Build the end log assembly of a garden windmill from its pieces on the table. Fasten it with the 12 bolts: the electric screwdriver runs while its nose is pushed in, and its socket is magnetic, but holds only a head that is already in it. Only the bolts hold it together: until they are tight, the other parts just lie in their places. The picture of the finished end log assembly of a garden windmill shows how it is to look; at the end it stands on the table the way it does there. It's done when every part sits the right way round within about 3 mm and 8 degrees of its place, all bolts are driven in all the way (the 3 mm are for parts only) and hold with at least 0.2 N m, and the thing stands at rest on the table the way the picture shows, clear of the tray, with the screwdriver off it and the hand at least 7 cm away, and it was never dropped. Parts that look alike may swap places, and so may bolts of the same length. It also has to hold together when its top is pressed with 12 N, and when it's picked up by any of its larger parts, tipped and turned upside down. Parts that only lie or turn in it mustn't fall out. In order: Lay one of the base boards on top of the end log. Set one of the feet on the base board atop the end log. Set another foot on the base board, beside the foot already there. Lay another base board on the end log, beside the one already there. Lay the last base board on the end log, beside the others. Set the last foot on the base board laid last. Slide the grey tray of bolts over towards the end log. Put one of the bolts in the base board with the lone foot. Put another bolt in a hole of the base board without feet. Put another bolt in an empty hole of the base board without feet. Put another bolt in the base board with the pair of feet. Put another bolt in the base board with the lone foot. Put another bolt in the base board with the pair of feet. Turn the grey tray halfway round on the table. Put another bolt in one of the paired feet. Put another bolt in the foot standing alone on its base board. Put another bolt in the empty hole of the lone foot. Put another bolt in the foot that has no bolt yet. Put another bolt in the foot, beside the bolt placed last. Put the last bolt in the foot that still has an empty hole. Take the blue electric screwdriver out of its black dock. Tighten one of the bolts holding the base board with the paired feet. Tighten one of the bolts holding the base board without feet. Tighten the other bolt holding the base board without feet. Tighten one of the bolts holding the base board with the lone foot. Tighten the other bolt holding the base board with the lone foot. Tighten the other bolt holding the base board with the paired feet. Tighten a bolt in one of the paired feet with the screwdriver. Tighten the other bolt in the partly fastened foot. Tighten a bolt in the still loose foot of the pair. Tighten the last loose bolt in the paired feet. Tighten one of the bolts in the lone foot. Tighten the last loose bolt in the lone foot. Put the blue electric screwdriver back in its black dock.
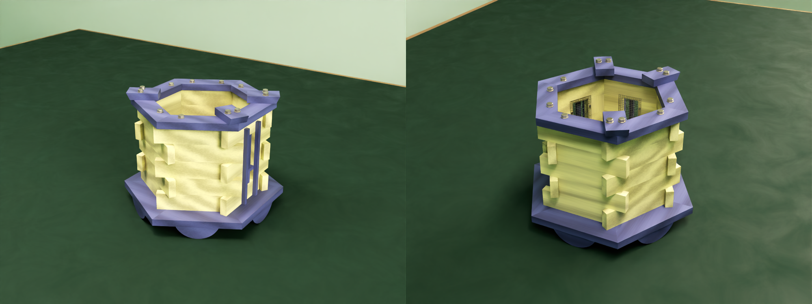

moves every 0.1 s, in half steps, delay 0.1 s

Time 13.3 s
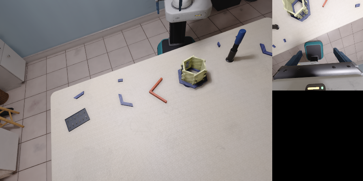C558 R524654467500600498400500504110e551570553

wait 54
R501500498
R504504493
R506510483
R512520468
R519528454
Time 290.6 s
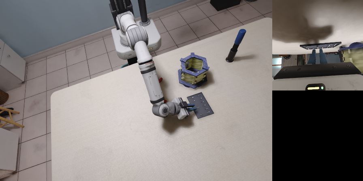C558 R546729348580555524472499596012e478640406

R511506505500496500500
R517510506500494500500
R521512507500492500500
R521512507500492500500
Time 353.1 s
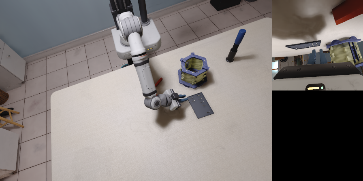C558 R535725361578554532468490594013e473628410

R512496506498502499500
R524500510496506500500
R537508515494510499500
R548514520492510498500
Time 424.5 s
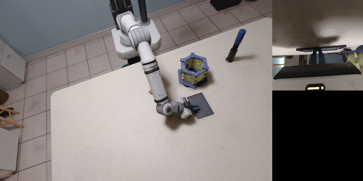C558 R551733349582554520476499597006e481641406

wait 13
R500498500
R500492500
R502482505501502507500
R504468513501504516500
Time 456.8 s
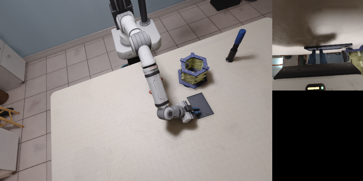C558 R552733343581554523473499596012e481647404

R500502500
R500502500500500500488
hold
hold
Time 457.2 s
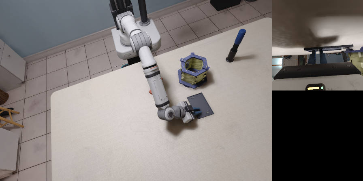C558 R552733343581554523472499596007e481648404

hold
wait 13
R500498500
R499492502499500502500
R499478511499500506500
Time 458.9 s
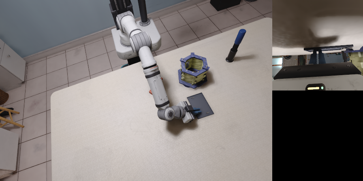C558 R552733343580555523473499596006e481647404

R501464521498502512500
R502448535497502523500
R501436550497502532500
R500428561496504538500
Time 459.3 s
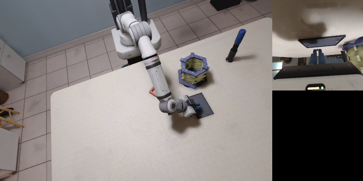C558 R552723351571567521475497597006e483631412

R499424567494504542500
R500420570495504545500
R499420572496506547500
R499422572496506547500
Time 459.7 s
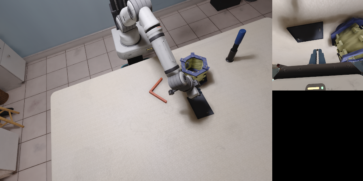C558 R552706366548587515480493598006e486610430

R498424573494504546500
R499432576494504546500
R497444580496506547500
R498464587496506547500
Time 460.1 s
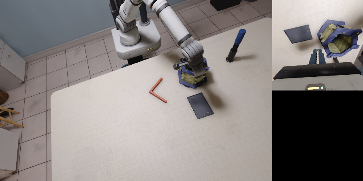C558 R551691382517598510487492599006e489599446

R501482595496504547500
R501500604496504547500
R500510608497506546500
R500516601496506543500
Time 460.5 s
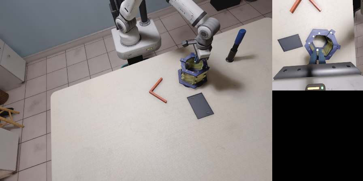C558 R551689404483598507494492600006e496596457

R500520592496504538500
R500522574497504532500
R500518556499504524500
R499514533500502513500
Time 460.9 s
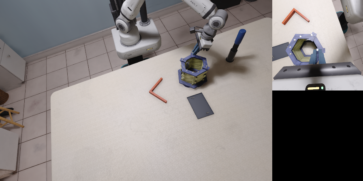C558 R551693420461592505498494600006e504599463

R500512513499500506500
R500508504
hold
hold
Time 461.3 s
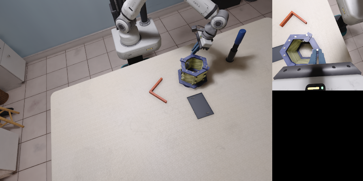C558 R551695422458591504499495600006e505599463

hold
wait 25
R500504500
R500508500498500499500
R500510500
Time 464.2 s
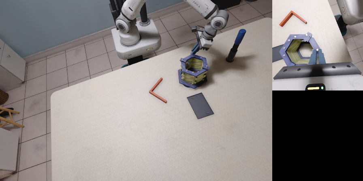C558 R551696422458591504499495600006e505600463

R500508500
R500506500
hold
hold
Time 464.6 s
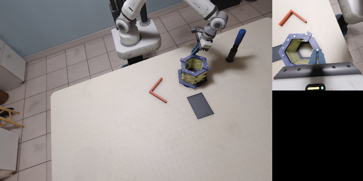C558 R551697422459591504499495600006e506600463

R502502501
hold
hold
hold
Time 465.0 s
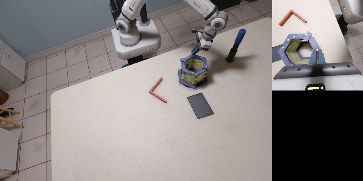C558 R551697422458591504499495600006e506600463

R500504500
hold
hold
hold
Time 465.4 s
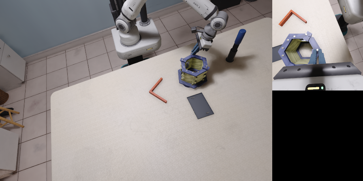C558 R551697422458591504499495600006e506600463

hold
hold
hold
hold
